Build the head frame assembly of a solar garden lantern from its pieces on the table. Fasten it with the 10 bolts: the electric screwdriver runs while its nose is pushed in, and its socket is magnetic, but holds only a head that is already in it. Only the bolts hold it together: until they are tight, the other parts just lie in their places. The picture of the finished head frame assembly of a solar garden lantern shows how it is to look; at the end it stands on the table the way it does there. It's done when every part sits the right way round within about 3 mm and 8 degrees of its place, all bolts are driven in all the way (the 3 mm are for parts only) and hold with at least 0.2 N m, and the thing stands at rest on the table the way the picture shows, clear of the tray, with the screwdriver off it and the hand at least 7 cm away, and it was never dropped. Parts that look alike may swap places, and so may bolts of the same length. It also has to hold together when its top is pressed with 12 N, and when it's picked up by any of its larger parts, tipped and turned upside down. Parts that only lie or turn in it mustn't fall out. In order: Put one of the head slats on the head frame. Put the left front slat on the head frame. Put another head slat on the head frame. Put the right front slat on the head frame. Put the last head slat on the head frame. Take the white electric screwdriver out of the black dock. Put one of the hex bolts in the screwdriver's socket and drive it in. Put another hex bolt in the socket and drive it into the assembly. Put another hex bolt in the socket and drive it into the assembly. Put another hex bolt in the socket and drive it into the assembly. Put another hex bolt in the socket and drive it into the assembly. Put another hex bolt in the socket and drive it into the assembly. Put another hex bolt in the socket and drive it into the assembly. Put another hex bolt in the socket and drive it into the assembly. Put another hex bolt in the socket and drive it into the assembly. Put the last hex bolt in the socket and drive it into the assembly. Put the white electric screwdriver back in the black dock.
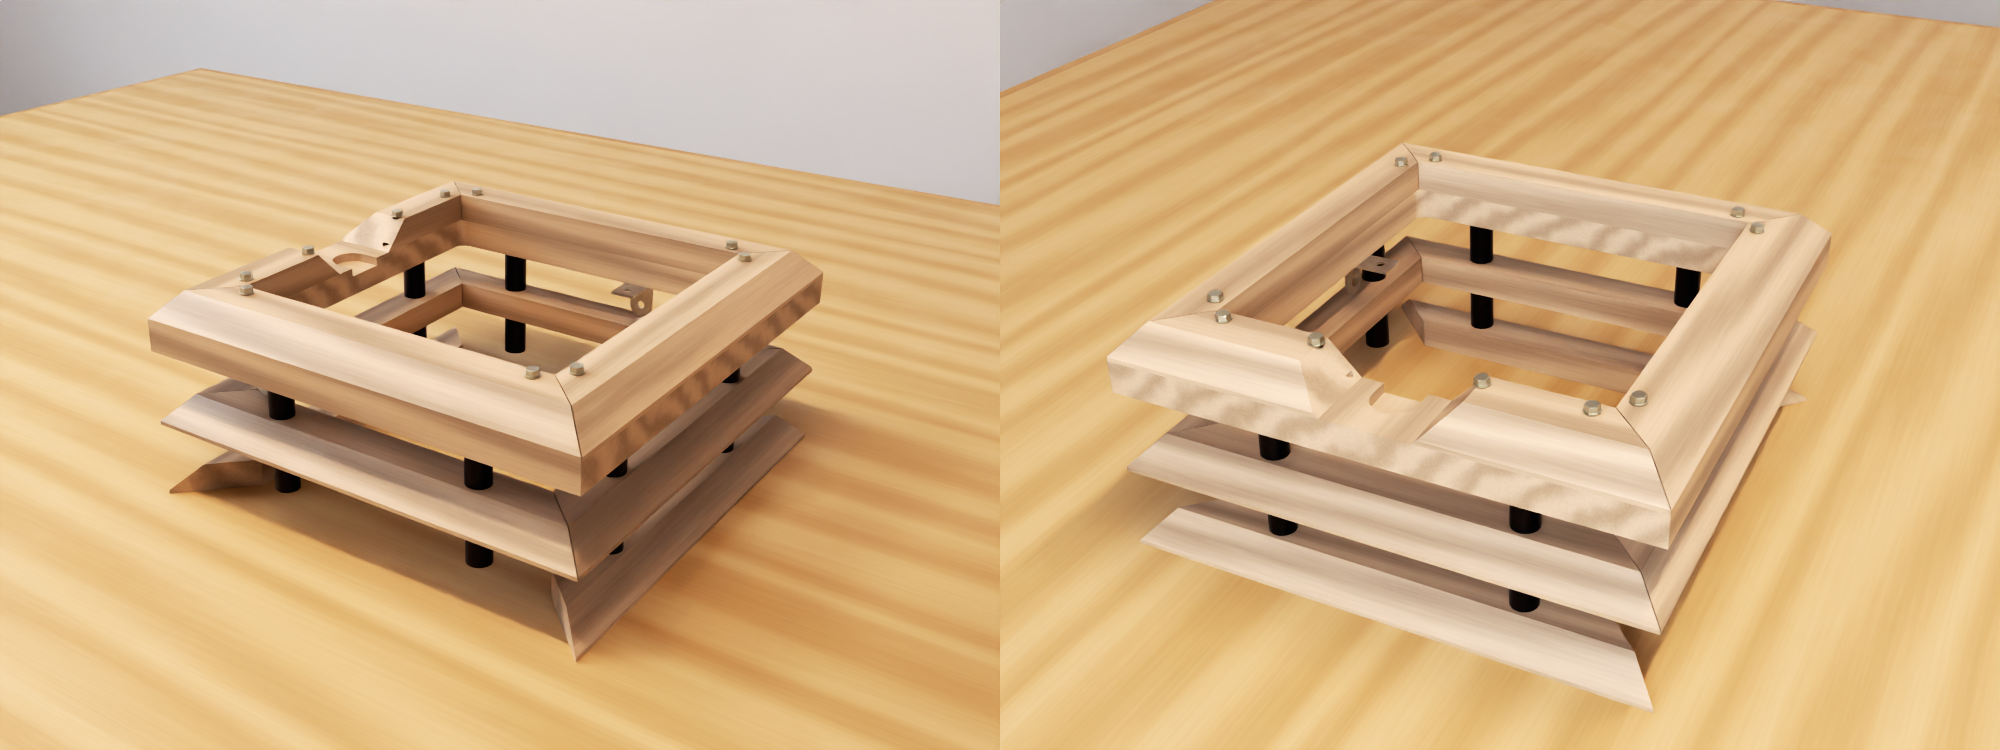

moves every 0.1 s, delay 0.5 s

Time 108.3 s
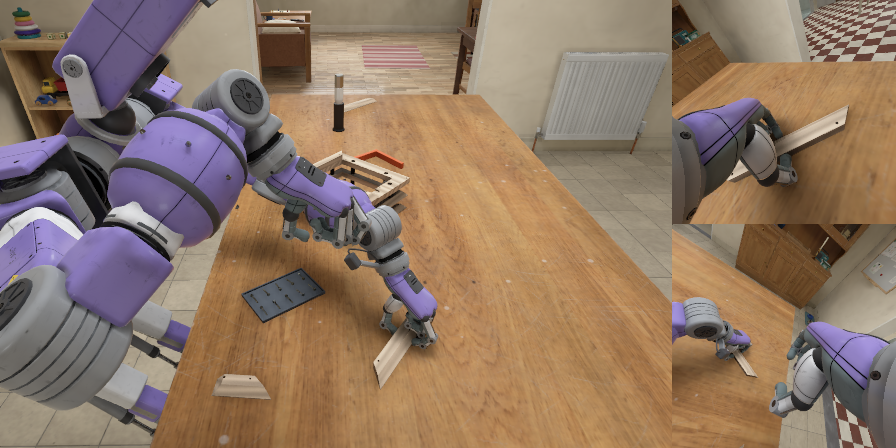C533 R493584377500600500599500483026t516518606i516575607m506544574r490540566e437563318 L530653395488598486418498558016t517475606i517432607m506456566r490459559e466609472

L500500500
L500497500
L500493500
L500488502500499500500t500493498
L499484506500498500500
L499480513500496500500
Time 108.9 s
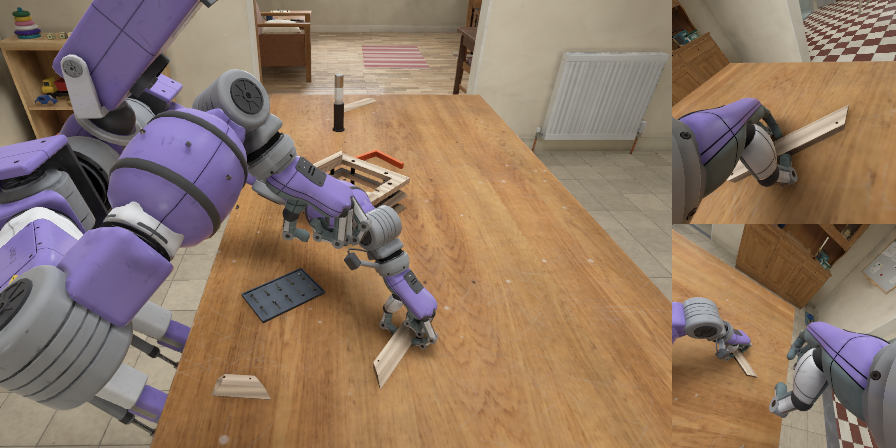C533 R493584377500600500599500483026t516518606i516575607m506544574r490540566e437563318 L530653395488598486418498558017t517475606i517431607m506455563r490457555e466609472

L499475519500494501500
L499472526500492501500e503493527
L498471532500491500500i501508497
L497474536500490500500
L497475538500488500500
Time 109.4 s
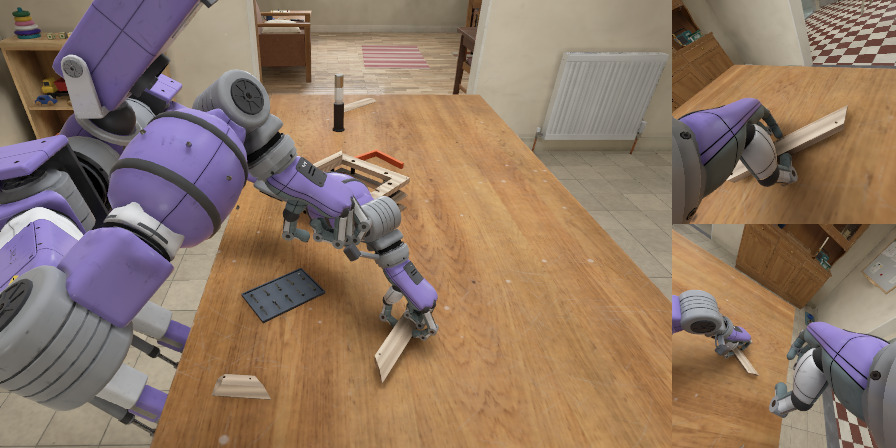C533 R493584377500600500599500483026t516518606i516575607m506544574r490540566e437563318 L530646397488598486416498555017t517475606i517431607m506455563r490457555e467607475

L497478540500488501500
L498480541500488501500
L498480541500487501500
L498480541500487501500e495492528
L498480540501488500500
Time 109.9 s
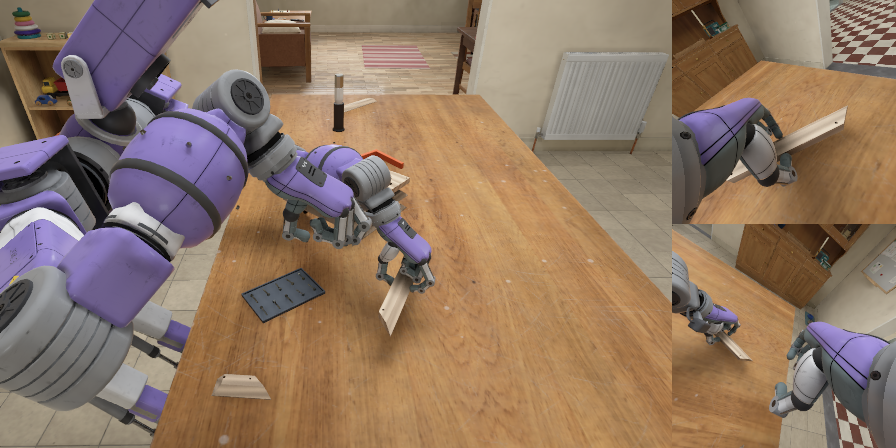C533 R493584377500600500599500483026t516518606i516575607m506544574r490540566e437563318 L529632414491598483408499539017t517475606i517431607m506455563r490457555e468605491

L498482540501488500500
L498484540500487500500
L497489540500488501500
L497494541500488501500
L497497542500487500500
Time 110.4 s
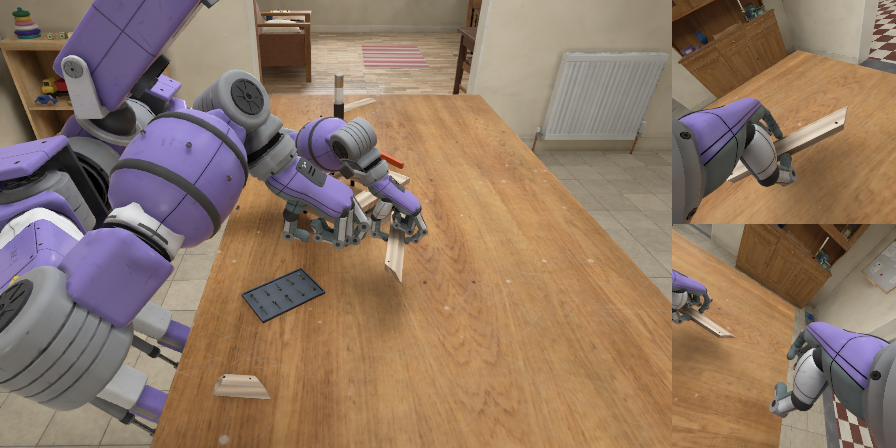C533 R493584377500600500599500483026t516518606i516575607m506544574r490540566e437563318 L528621436495598482401498517017t517475606i517431608m506455563r490457555e465603506

L497498542501488500500
L497498542501488500500e485495523
L497500540500488501500
L497501540500487501500
L497501540500487500500
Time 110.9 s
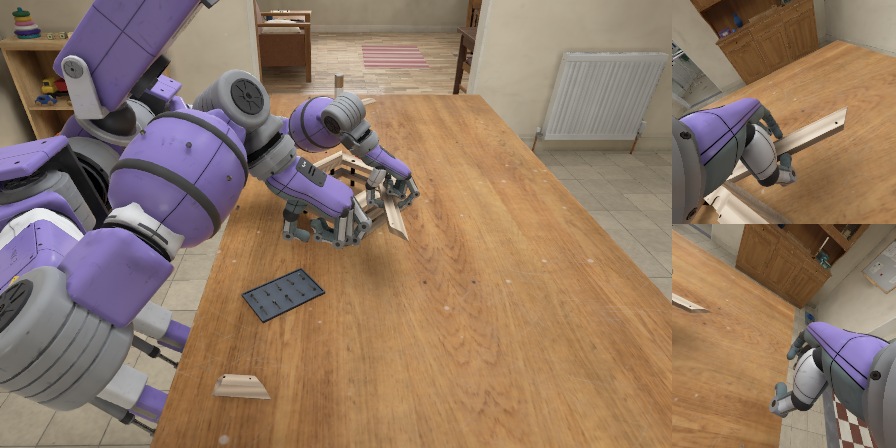C533 R493584377500600500599500483026t516518606i516575607m506544574r490540566e437563318 L527616458500598480400498493016t517475606i517431607m506455563r490457555e460602518

L498500540500487500500
L498499540500488500500
L497500540501488500500
L496501539501488500500e485494516
L496501539500487500500
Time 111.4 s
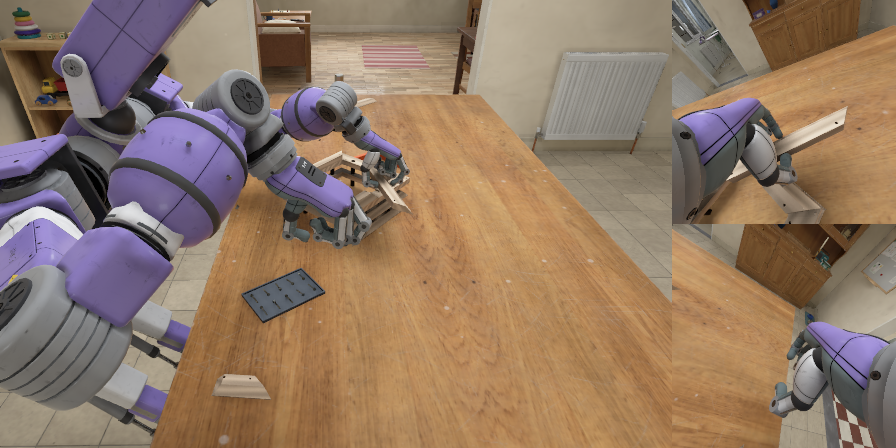C533 R493584377500600500599500483026t516518606i516575607m506544574r490540566e437563318 L526616479504598481404498471016t517475606i517431607m506455563r490457555e452600530

L497500540500487500500
L497500540500488500500
L497500541500488500500t499493498
L498501540501487500500
L498506537501488500500
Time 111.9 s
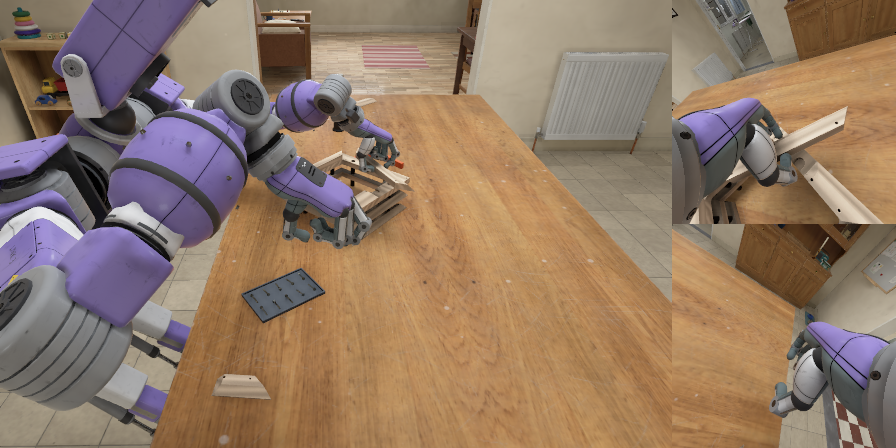C533 R493584377500600500599500483026t516518606i516575607m506544574r490540566e437563318 L525616503509598483415498447016t517475606i517431607m506455563r490457555e444598538

L499510532500490500500
L499511525500492500500i502508496
L499512517500495500500
L499509509e495499504
L500507503501499500500i501508496
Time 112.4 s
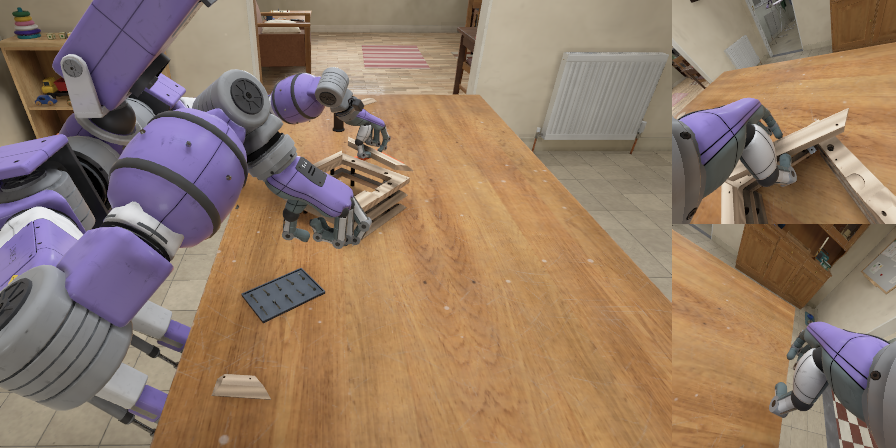C533 R493584377500600500599500483026t516518606i516575607m506544574r490540566e437563318 L525617522512598485427498431016t516475606i517431608m506455563r490457555e437597544

L500503500t501494498
hold
hold
hold
hold
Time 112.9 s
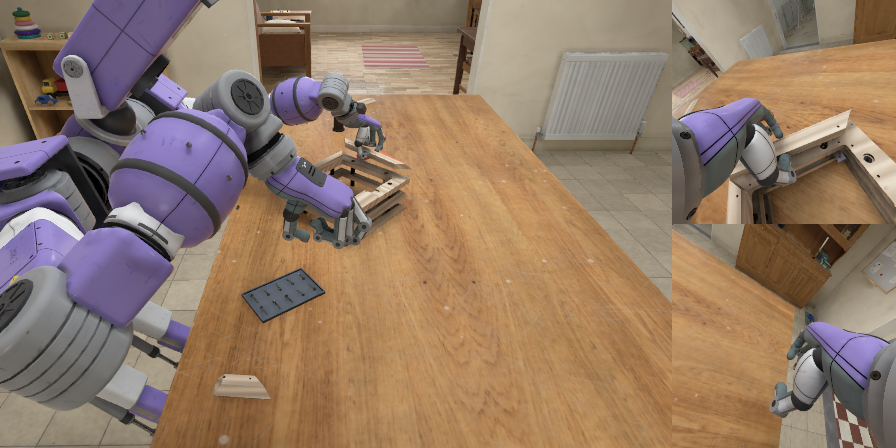C533 R493584377500600500599500483026t516518606i516575607m506544574r490540566e437563318 L525623530513598486433499425016t516475606i518431607m506455563r490457555e434597546

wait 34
Lt500494499
hold
hold
Lt500493498
hold
hold
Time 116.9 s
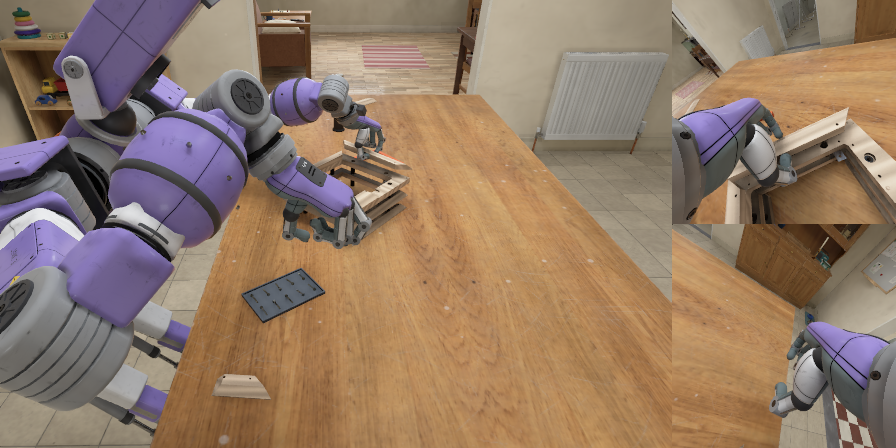C533 R493584377500600500599500483026t516518606i516575607m506544574r490540566e437563318 L524623530513598487433499425017t517475607i517432607m506455563r490457555e434597546

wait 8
Lt501493498
hold
hold
Lt500493498
hold
hold
hold
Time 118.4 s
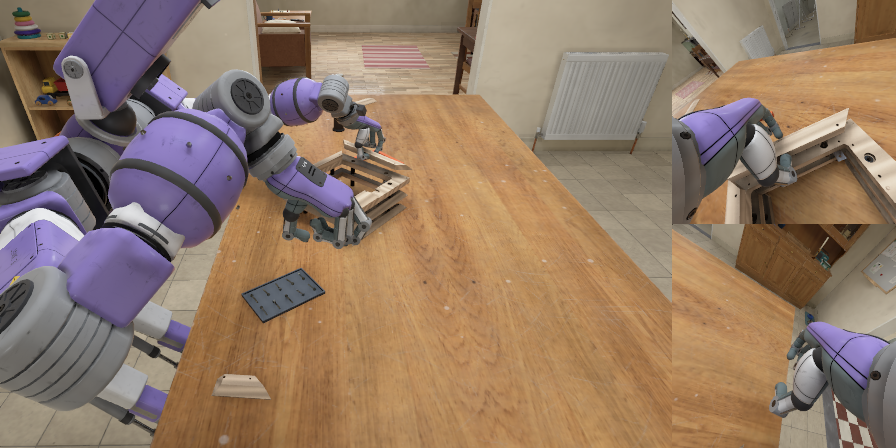C533 R493584377500600500599500483026t516518606i516575607m506544574r490540566e437563318 L524623530513598487433499425017t517475607i517432607m506455563r490457555e434597546

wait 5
L500501500499500500500
L500502500499500499500
L499504501499500498500
L499506500499500497500
L499508500
L499508501499500499500
L500508500
L500507499
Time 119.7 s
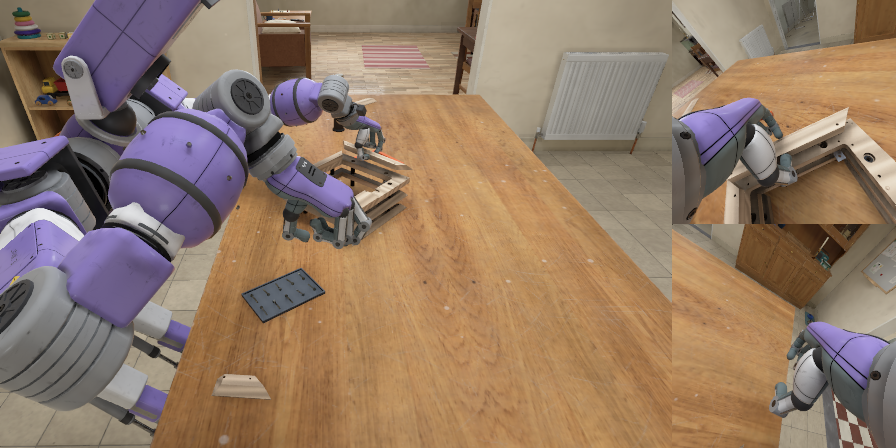C533 R493584377500600500599500483026t516518606i516575607m506544574r490540566e437563318 L524624530514598486433499425017t517475607i517432607m506455563r490457555e433597546

L499505498
L498502498
L498501498
L499502499
L499502499
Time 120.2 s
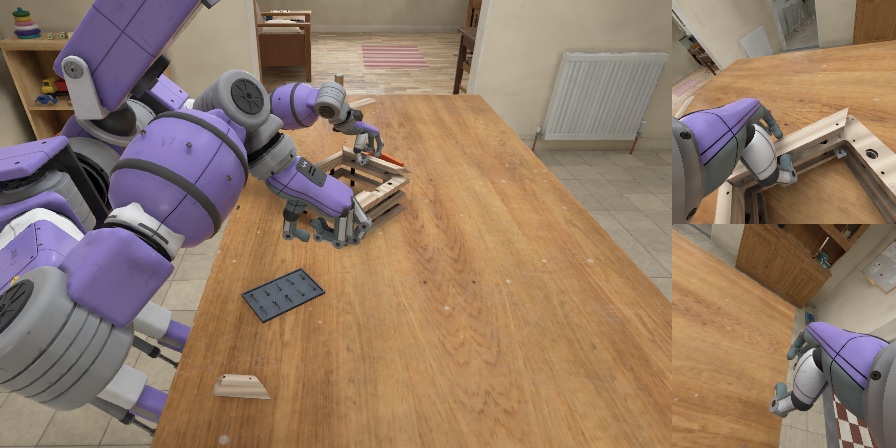C533 R493584377500600500599500483026t516518606i516575607m506544574r490540566e437563318 L524627530516597484433499426017t517475607i517432607m506455563r490457555e431599547

L499502499
L500502499
Lt500492498i501508497
L500502500t501491497i500505500
hold
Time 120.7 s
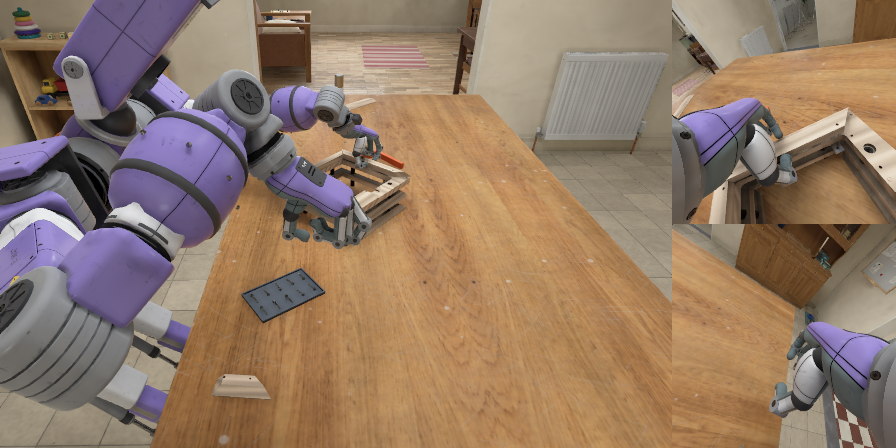C533 R493584377500600500599500483026t516518606i516575607m506544574r490540566e437563318 L523629529516597484433499425017t517475607i517432607m506455563r490457555e430599547

hold
hold
hold
hold
hold
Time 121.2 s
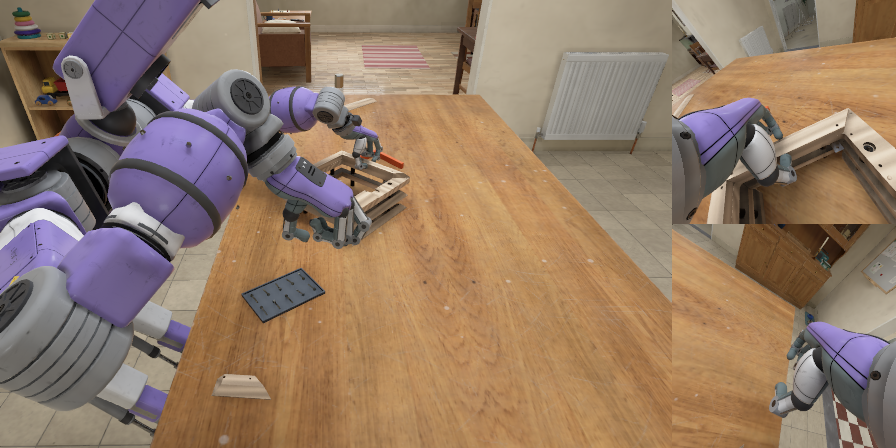C533 R493584377500600500599500483026t516518606i516575607m506544574r490540566e437563318 L523629529517597484433499426014t517474607i518434605m506455563r490457555e430599547

hold
hold
hold
hold
Lt501491496
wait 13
Lt502491495
hold
Li500505500
hold
hold
hold
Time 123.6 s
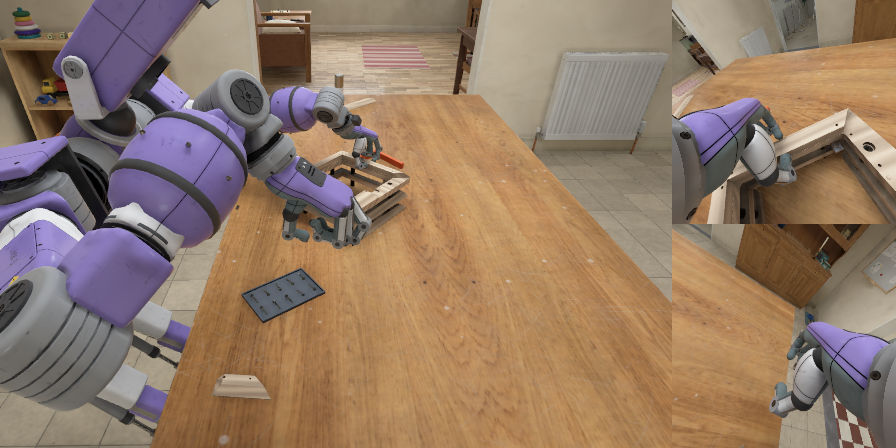C533 R493584377500600500599500483026t516518606i516575607m506544574r490540566e437563318 L523629529517597484433500426014t517474607i518434606m506455563r490457555e430599547

Lt501492496
hold
hold
hold
hold
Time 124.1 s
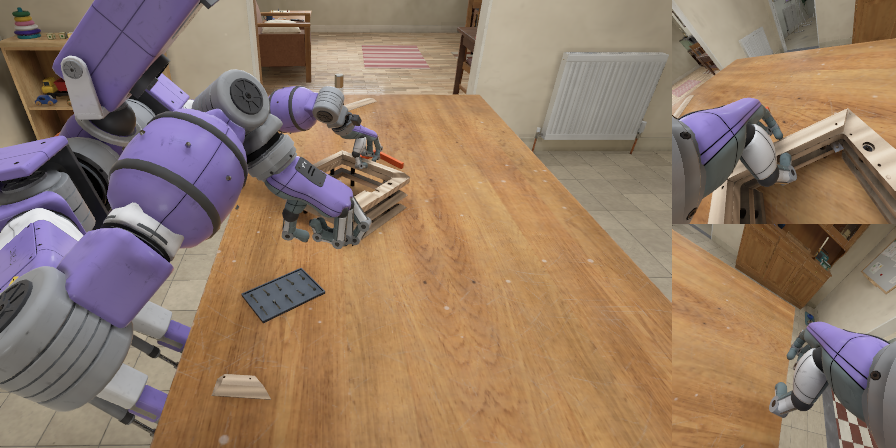C533 R493584377500600500599500483026t516518606i516575607m506544574r490540566e437563318 L523629529517597485433500426014t517474607i517434606m506455563r490457555e430599547

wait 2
Lt501494497i501504499
Lt500498499i500501500
Lt500501500i500499500
Lt500502500
Lt500503500i500497501
Lt499504500i499496501m500500501r500500501
Lt499506500i498492501m500501504r500501503
Li499493501m500502507r500501505
Lm500501507r500501505
Li500499500m500500506r500501506
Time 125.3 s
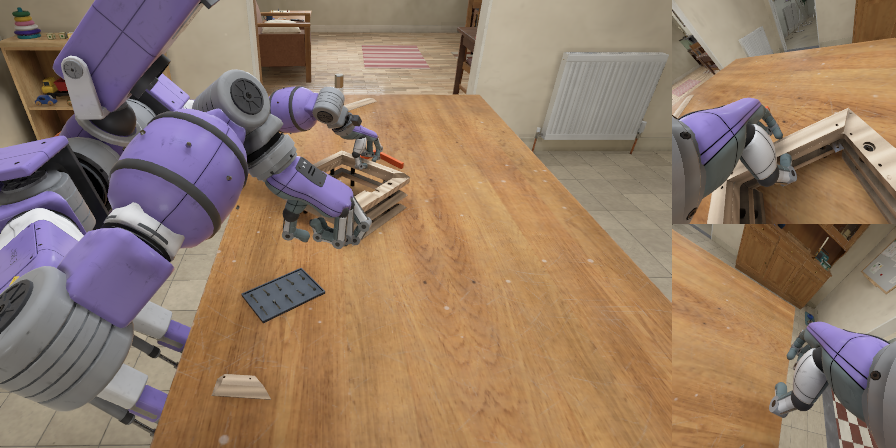C533 R493584377500600500599500483026t516518606i516575607m506544574r490540566e438563318 L523629529517597484433499426016t517475607i518433606m506455563r490457555e430599547

Lm500499504r500501505
L500498500m500500503r500501504
L500497500m500500503
L500493500
L499488501
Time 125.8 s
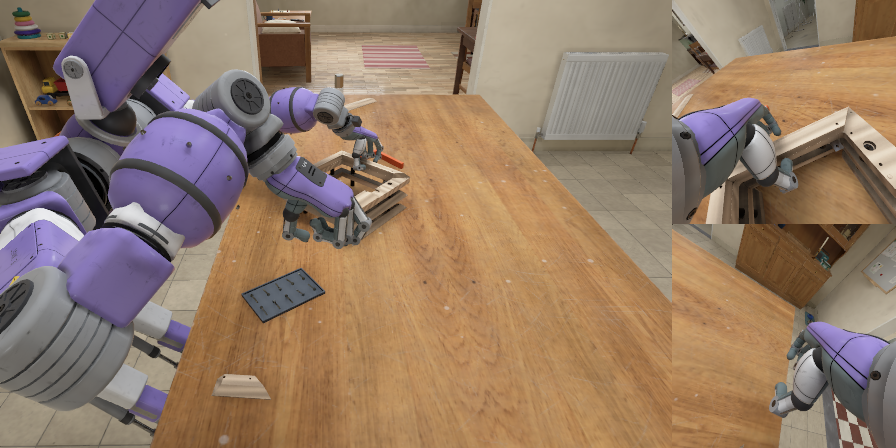C533 R493584377500600500599500483026t516518606i516575607m506544574r490540566e437563318 L523630529516597484433499426026t516482607i516424607m506457570r490459561e430599547

L496482504502500502500
L492477508505500505500
L486476513508500509500
L483479515509500511500
L484483514508500510500
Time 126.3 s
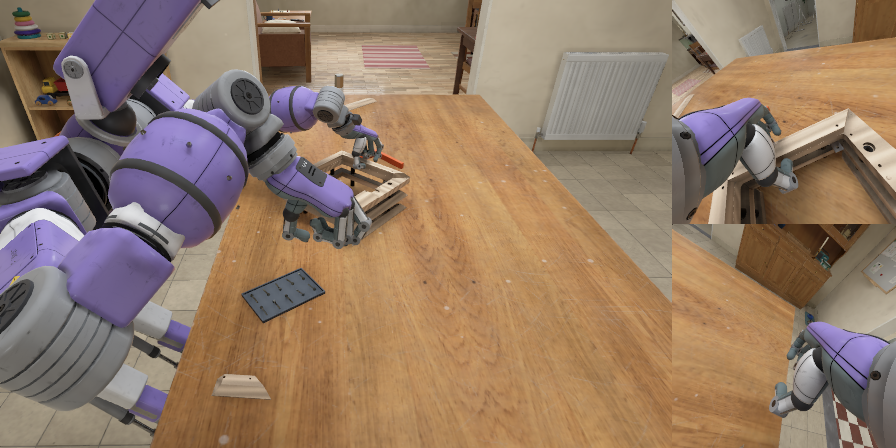C533 R493584377500600500599500483026t516518606i516575607m506544574r490540566e438563318 L523627529516597484433499426026t516482607i516424607m506457575r490460566e430598547

L488489510506500507500
L494495506
hold
L500500500
hold
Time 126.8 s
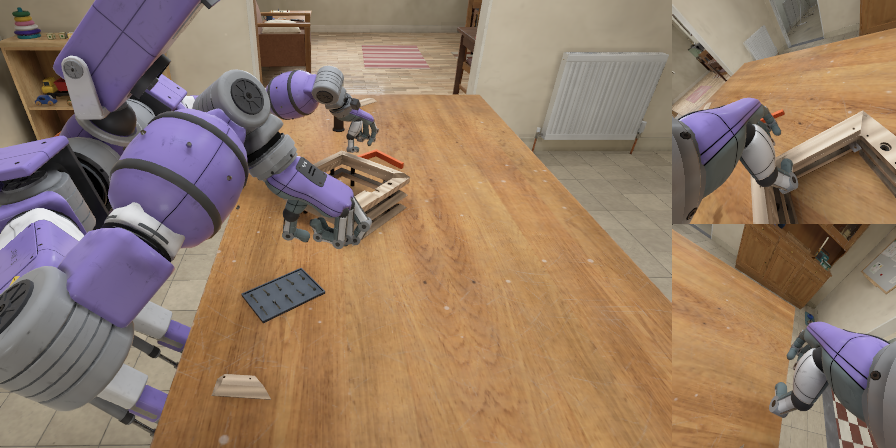C533 R493584377500600500599500483026t516518606i516575607m506544574r490540566e438563318 L516616536503600497433499425026t516482607i516424607m506457575r490460566e433593548

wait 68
R500500497 L499499496500502500500
R501501494 L498498490500504500500
R500501492 L495497481501508500500e498497502
R500500492 L493497472500512500500
R500500488 L490496463500516500500
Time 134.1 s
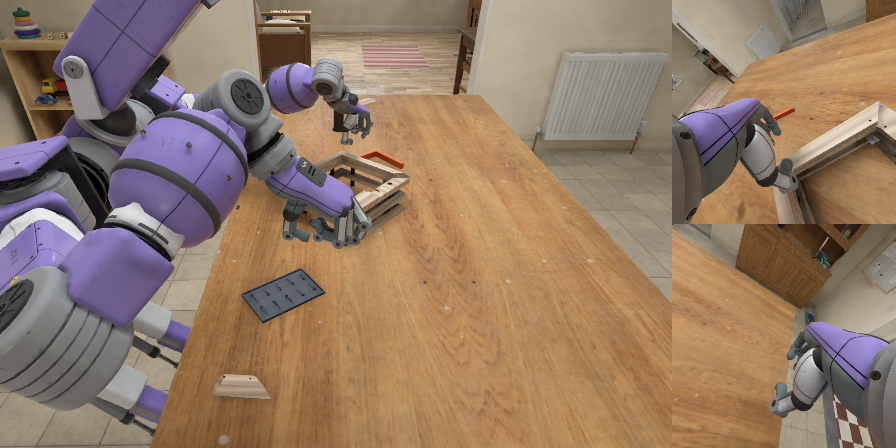C533 R493584377500600500599500483026t516518606i516575607m506544574r490540566e437563318 L514614537500600500433499426026t516482607i516424607m506457575r490460566e432592548

R500500482 L488495456500519500500
R500500479 L488495453500520500500
R500500480 L489495453499520501500
R500500480 L490497452499520501500
R500499479 L491498451499520500500e512503492
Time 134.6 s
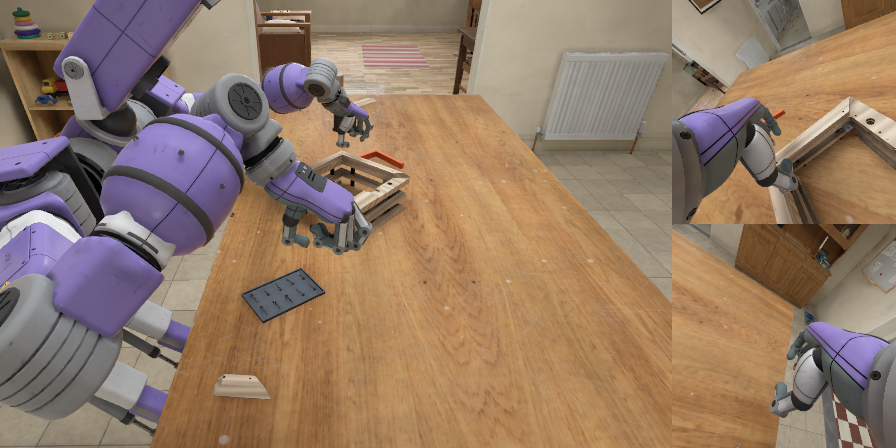C533 R493584372500600500599500483026t516518606i516575607m506544574r490540566e434564316 L510613523500600501419500441026t516482607i516424607m506457575r490460566e432592549

R500499479 L490499451500520500500
R501499480 L489499451500521500500
R501500483 L488500452500521501500
R501501488 L488500453499521501500
R500501492 L489501454499520500500
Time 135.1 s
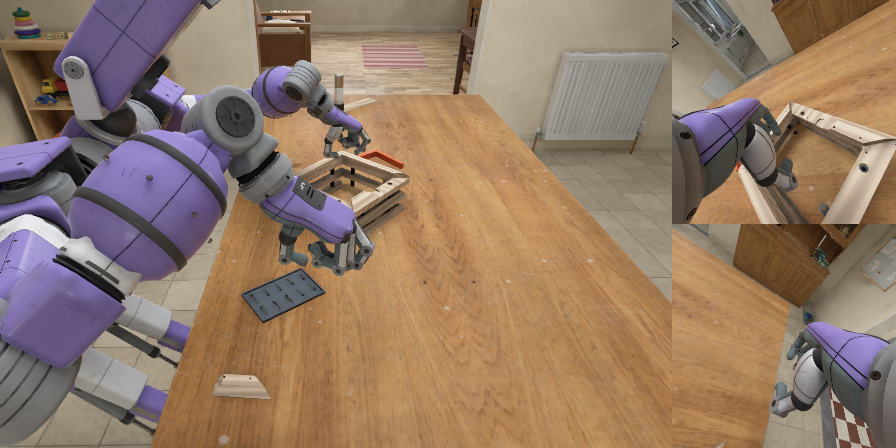C533 R493584362500600500599500483026t516518606i516575607m506544574r490540566e426567312 L505611501500600500404500471026t516482607i516424607m506457575r490460566e436594546

R500501492 L489502453499520500500
R500500494 L489501453500520500500
L490501455500520500500e519503480
L490503454500521500500
L490504453499521500500
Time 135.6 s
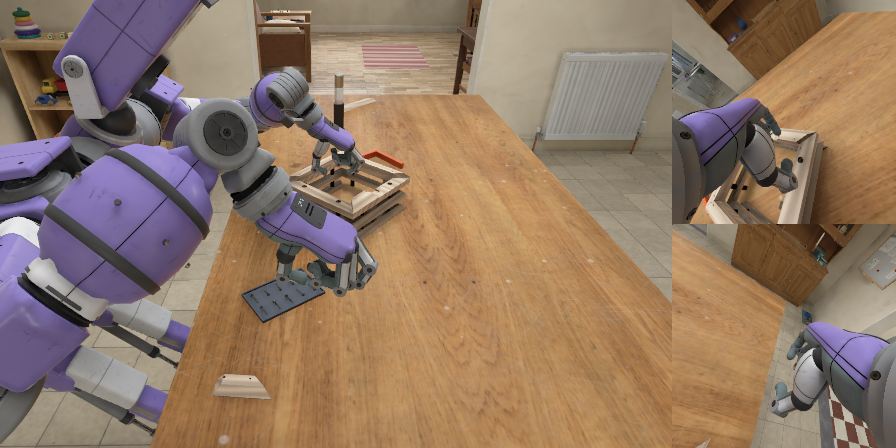C533 R493584354500600500599500483026t516518606i516575607m506544574r490540566e421568310 L498611473500600500401500512026t516482607i516424607m506457575r490460566e445597538

L489506451499520501500
L489507451499520500500
L489508452500520500500
L489508452500520500500
L489509453499520500500
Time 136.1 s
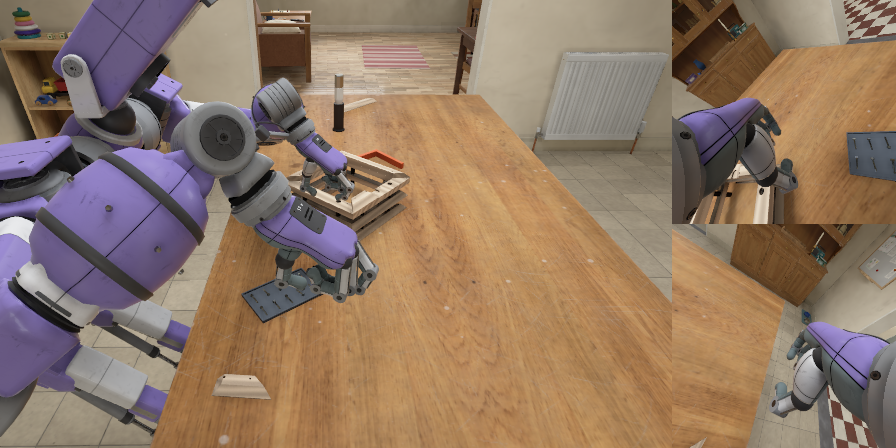C533 R493584353500600500599500483026t516518606i516575607m506544574r490540566e419568309 L491612448500600501412500548026t516482607i516424607m506457575r490460566e455600526

L489510455499519500500
L488511456500519500500
L487511455500520500500
L488511454499520500500e508502468
L489512455499519500500
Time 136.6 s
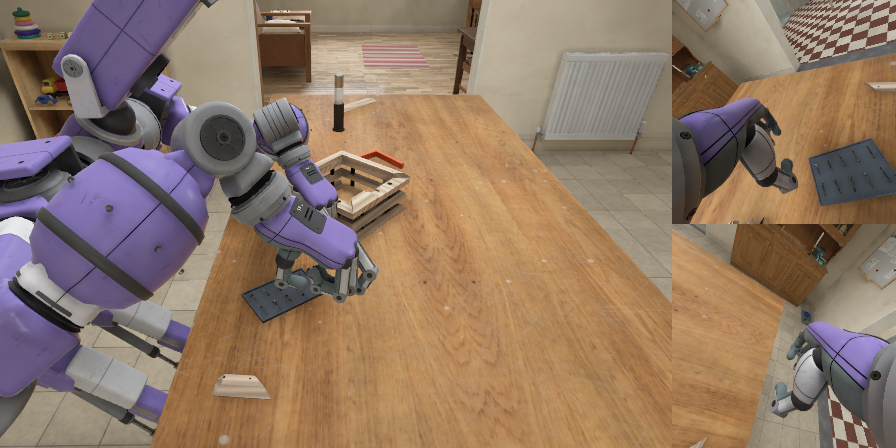C533 R493584352500600500599500483026t516518606i516575607m506544574r490540566e420568309 L485617423500600501435499576026t516482607i516424607m506457575r490460566e463604509

L489513454499520500500
L488513454499520500500
L488512455499519500500
L488512455499519500500
L490511460499517500500e502491468
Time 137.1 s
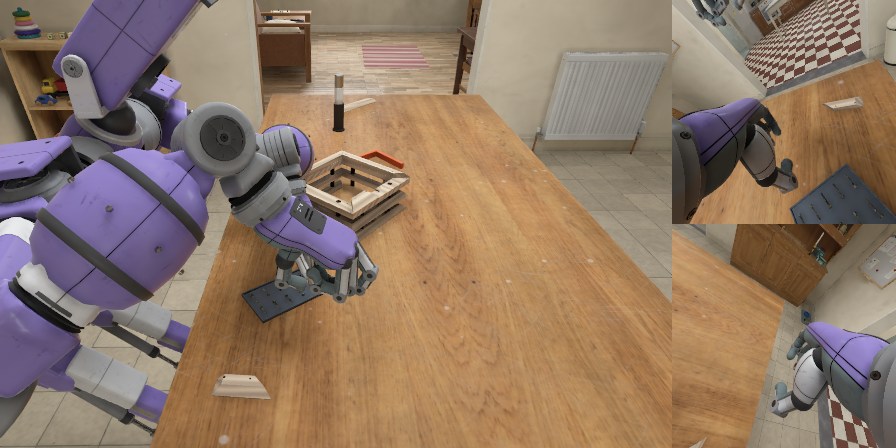C533 R493584353500600500599500483026t516518606i516575607m506544574r490540566e420568309 L479622401500600501463499593026t516482607i516424607m506457575r490460566e468606491

L491510464499515500500e505482474
L494507473499511499500e504482481
L496504483499507500500
L498502492e501494494
L500501497500501500500
